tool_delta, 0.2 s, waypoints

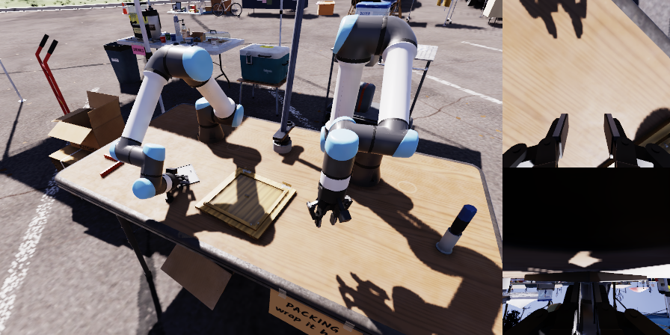R -330 746 928, 23 50 83, -96 0 27, 12. L 214 622 554, 0 100 0, -98 0 -19, 40. Camera 773, -2 60 80, 100 3 0

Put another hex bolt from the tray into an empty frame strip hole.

R501500501
